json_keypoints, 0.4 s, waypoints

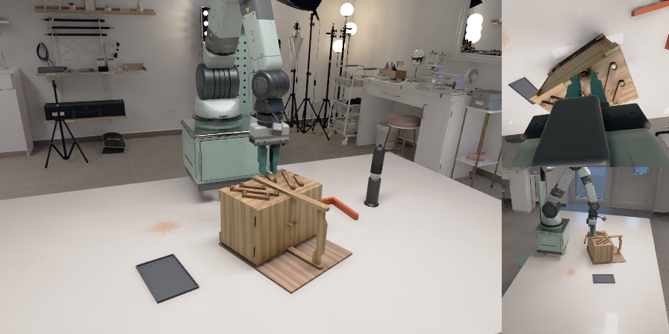R 293 22 186, 1 0 -100, 3 100 0, 21. Camera 1160 -374 549, -87 35 -35, 37 93 2
{"arm": {"points": [292.3, 22.6, 305.9, 292.7, 1.9, 186.0, 293.7, 42.9, 185.9]}}

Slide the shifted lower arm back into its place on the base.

{"arm": {"points": [292.2, 23.0, 296.4, 292.7, 2.2, 176.4, 293.7, 43.2, 176.3]}}
